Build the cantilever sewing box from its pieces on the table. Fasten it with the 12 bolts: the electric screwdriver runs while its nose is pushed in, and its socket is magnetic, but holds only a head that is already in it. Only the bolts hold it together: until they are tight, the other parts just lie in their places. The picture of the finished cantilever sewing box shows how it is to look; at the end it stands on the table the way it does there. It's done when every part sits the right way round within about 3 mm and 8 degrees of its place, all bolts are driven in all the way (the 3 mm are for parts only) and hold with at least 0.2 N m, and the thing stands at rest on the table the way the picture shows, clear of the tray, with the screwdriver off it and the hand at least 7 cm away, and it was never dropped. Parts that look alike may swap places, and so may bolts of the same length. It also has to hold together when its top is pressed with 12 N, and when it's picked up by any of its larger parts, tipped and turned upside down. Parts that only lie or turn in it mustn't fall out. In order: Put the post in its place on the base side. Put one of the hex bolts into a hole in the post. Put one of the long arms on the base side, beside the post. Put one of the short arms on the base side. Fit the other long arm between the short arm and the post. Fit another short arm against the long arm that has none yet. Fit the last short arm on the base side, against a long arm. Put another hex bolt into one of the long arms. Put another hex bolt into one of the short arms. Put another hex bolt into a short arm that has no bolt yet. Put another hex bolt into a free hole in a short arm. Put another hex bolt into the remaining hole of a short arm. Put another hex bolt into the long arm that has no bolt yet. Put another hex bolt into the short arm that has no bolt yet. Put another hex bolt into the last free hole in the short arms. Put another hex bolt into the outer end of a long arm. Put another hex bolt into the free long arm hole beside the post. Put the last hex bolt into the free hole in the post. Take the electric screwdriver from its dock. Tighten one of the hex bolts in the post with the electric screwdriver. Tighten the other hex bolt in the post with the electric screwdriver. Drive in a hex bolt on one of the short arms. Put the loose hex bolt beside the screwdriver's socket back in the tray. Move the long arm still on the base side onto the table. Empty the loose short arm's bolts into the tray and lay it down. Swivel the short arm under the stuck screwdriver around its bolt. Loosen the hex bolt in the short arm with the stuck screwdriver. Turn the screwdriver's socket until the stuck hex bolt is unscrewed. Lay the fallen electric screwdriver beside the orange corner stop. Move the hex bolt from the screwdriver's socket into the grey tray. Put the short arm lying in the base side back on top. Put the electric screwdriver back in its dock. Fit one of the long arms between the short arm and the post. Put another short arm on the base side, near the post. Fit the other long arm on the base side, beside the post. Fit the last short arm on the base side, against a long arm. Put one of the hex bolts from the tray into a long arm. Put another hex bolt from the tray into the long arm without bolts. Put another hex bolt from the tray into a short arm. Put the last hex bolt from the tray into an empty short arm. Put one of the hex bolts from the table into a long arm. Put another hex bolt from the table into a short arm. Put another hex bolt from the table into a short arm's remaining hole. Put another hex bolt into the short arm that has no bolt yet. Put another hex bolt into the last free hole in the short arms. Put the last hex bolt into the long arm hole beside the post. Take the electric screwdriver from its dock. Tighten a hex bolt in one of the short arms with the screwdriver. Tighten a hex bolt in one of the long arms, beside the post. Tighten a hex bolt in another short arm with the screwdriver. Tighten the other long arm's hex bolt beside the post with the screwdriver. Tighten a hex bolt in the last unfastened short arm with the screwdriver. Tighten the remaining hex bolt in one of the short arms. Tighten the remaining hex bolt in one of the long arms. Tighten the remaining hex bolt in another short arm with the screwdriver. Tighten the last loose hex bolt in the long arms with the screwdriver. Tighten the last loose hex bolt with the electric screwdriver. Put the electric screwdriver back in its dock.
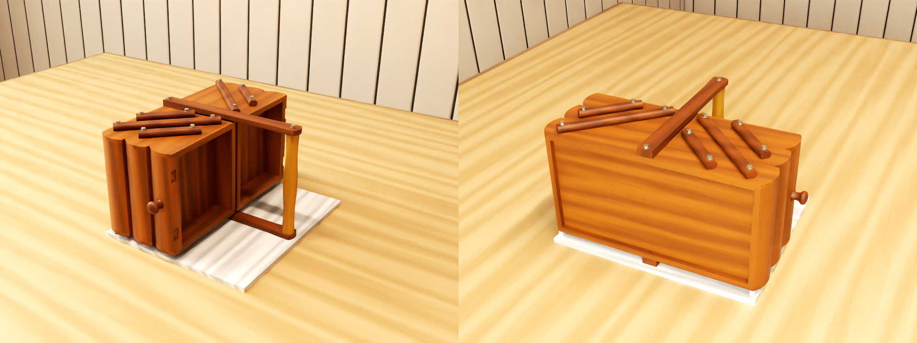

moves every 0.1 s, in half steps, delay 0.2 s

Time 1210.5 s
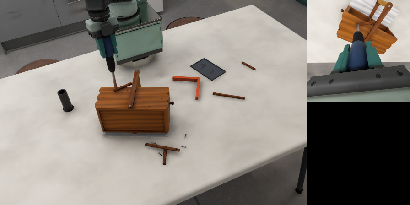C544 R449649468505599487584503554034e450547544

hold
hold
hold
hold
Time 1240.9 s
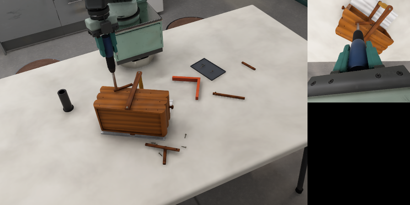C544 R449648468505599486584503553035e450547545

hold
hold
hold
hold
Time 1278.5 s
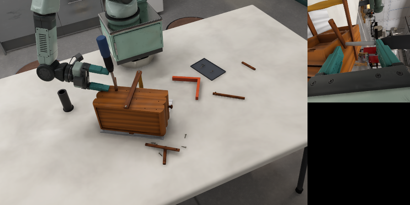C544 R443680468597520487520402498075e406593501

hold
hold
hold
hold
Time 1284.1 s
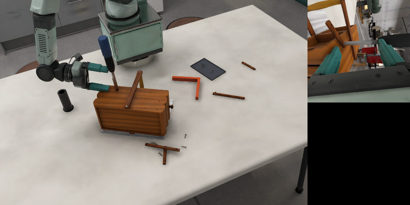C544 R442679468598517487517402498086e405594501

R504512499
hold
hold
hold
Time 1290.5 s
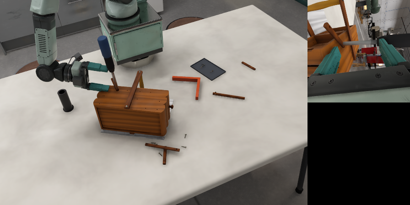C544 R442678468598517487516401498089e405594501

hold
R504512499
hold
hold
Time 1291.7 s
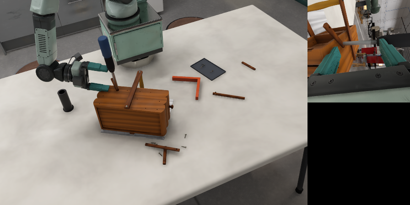C544 R442678468598517488517401498089e405594501

hold
hold
hold
hold
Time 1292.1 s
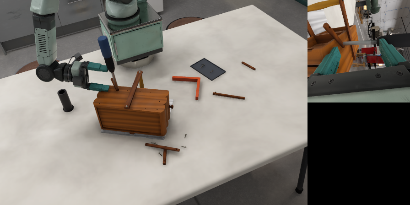C544 R442678468598517488516401498089e405594501

hold
hold
hold
hold
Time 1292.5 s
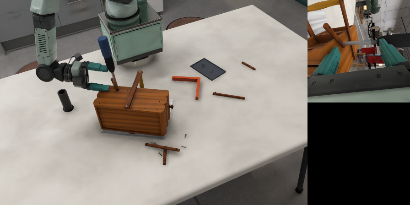C544 R442678468598517488516401498089e405594501

hold
hold
hold
hold
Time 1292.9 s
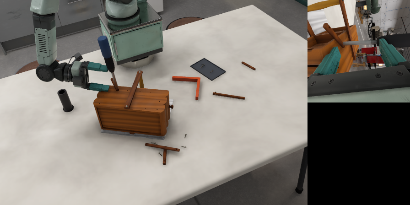C544 R442678468598517488517401498089e405594501

hold
hold
hold
hold
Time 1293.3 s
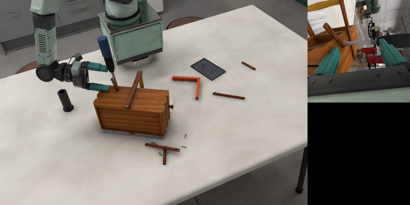C544 R442678468598517487516401498089e405594501

hold
hold
hold
hold
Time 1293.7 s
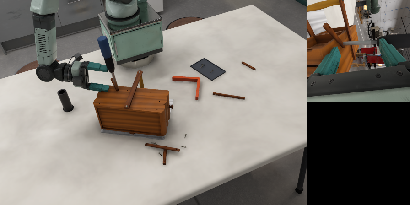C544 R442678468598516488516401498089e405594501

hold
hold
hold
hold
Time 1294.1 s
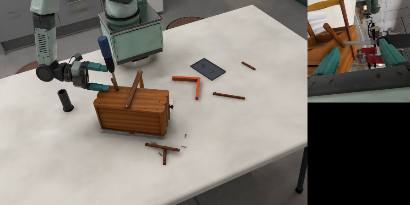C544 R442678468598517488516401498089e405594501

hold
hold
hold
hold
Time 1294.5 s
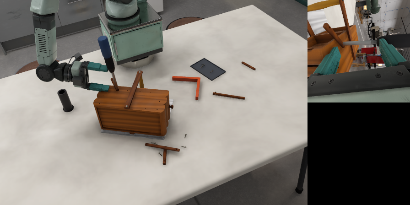C544 R442678468598516488516401498089e405594501

hold
hold
hold
hold
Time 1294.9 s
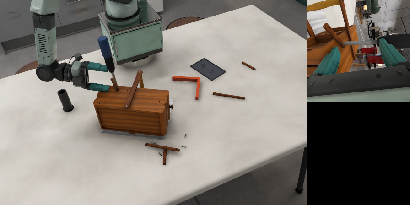C544 R442678468598516488516401498089e405594501

hold
hold
hold
hold
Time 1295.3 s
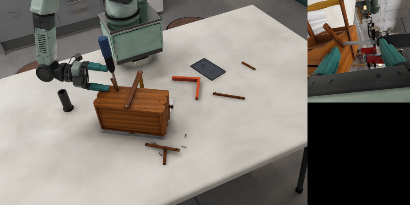C544 R442678468598516487516401498089e405594501

hold
hold
hold
hold
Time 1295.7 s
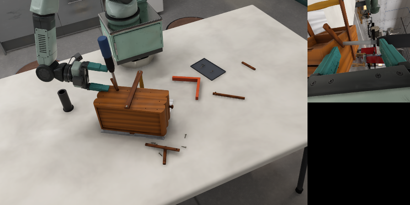C544 R442678468598516487516401498089e405594501

hold
hold
hold
hold
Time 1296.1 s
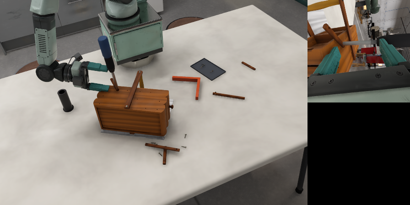C544 R442678468598516487516401498089e405594501

hold
hold
hold
hold
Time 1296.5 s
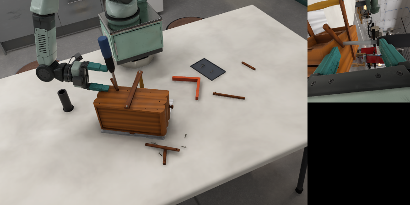C544 R442678468598516487516401498089e405594501

hold
hold
hold
hold
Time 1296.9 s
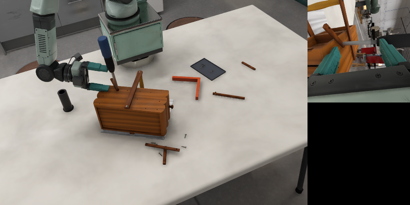C544 R442678468598516487516401498089e405594501

hold
hold
hold
hold
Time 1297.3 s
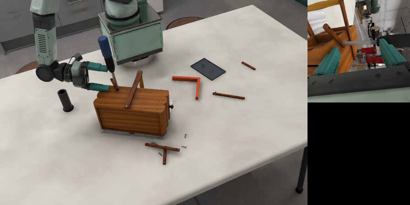C544 R442678468598516487516401498089e405594501

hold
hold
hold
hold
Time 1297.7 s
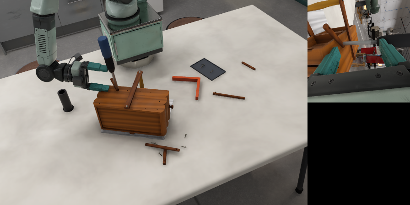C544 R442678468598516487516401498089e405594501

hold
hold
hold
hold
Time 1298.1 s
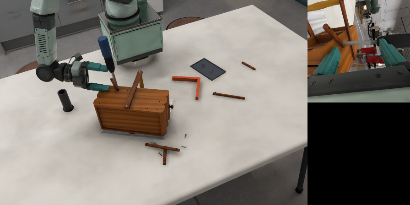C544 R442678468598516487516401498089e405594501

hold
hold
hold
hold
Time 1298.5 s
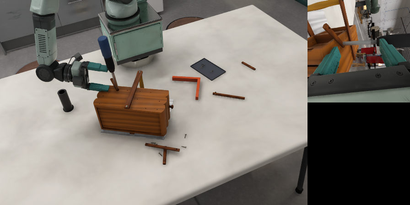C544 R442678468598516487516401498089e405594501

hold
hold
hold
hold
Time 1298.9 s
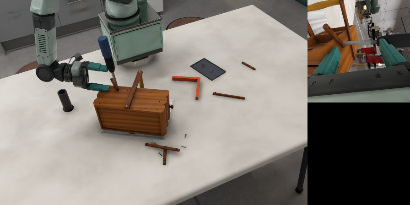C544 R442678468598516487516401498089e405594501

hold
hold
hold
hold
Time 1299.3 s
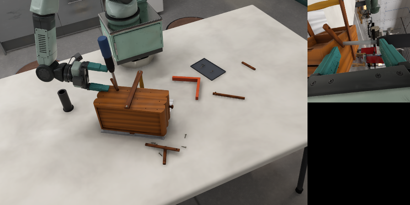C544 R442678468598516487516401498089e405594501

hold
hold
hold
hold
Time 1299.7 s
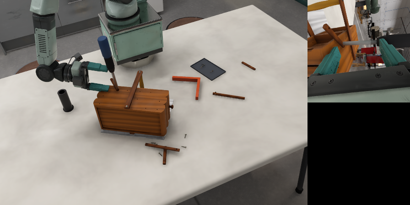C544 R442678468598516487516401498089e405594501

hold
hold
hold
R504512499501500513473
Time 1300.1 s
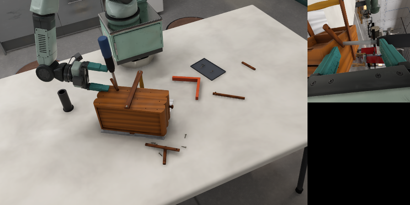C544 R442678468598516487516401498089e405594501

hold
hold
hold
hold
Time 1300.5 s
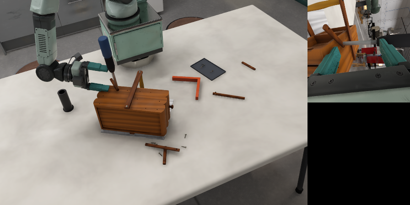C544 R442678468598517487517401498081e405594501

hold
hold
hold
hold
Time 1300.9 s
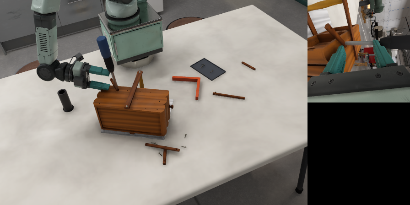C544 R443680468597521488521402498062e407592501

hold
hold
hold
hold
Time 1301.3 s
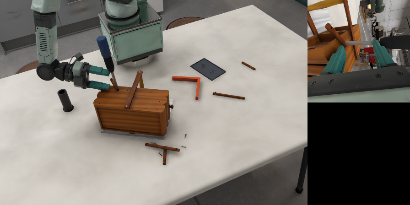C544 R443680468597522488522402498062e407592501

hold
hold
hold
R499500501
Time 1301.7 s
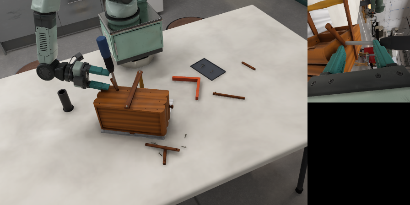C544 R443680468597522488522402498062e407592501

R487498504
R474494505
R469486505
R469478505
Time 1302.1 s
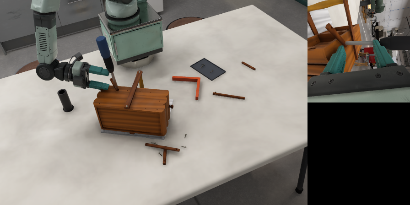C544 R441679469597522488522402498062e406592502

R471462508501502504500
R477444508501504510494
R479436504502504517500
R477432502505504523500
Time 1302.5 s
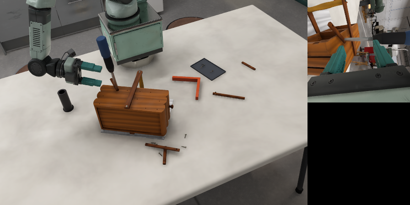C544 R434673470596524487524403497062e406585507

R480432502506504527500
R482432501505504528500
R486432502506504533500
R491432503509502538500
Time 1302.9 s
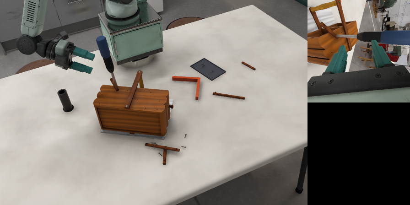C544 R430658470590542484541409493056e416568517

R500432500507500543500
R501434499507500546500
R501434499508500544500
R504432499510500546500
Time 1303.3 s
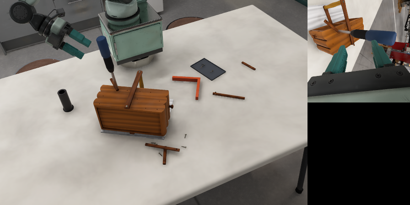C544 R428643471573567486566426488056e431554531

R508438500511500547500
R516442499510500548500
R533460494508500547500
R548482490510500546500
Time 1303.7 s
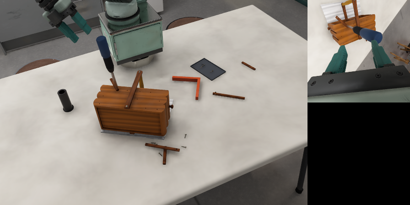C544 R430628471545589492588455484056e442547544

R556494489508498544500
R553498489506498538500
R540500493505500528500
R528502495504500519500
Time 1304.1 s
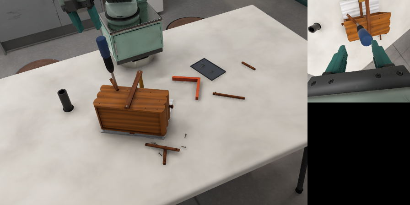C544 R440624469513599497598487483056e449546548

R513502499503500509500
hold
R500500500
hold
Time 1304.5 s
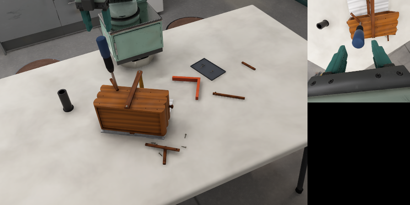C544 R445624468500600499598500483056e451546548

hold
hold
hold
hold
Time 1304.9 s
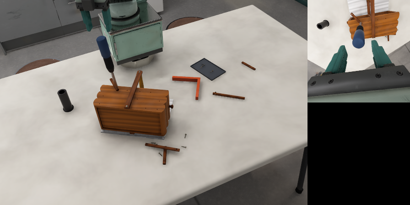C544 R445624468501600499598499483056e451546547

hold
hold
hold
hold
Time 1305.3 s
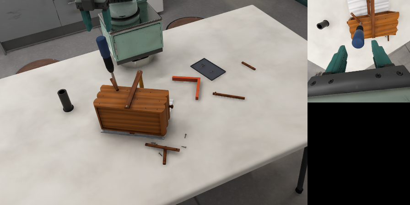C544 R445624468501600499598499483056e451546547

hold
hold
hold
hold
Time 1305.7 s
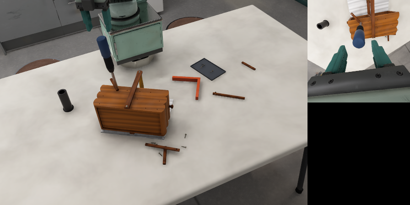C544 R445624468501600499598499483056e451546547

hold
hold
hold
hold
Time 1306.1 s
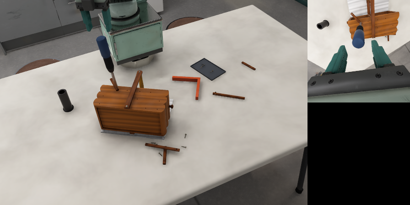C544 R445624468501600499598499483056e451546547

hold
hold
hold
hold
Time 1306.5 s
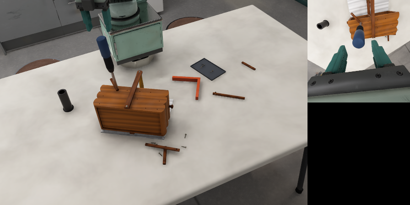C544 R445624468501600499598499483056e451546547

hold
hold
hold
hold
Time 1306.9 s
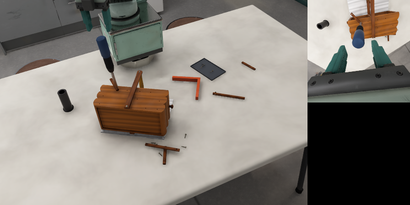C544 R445624468501600499598499483056e451546547

hold
hold
hold
hold
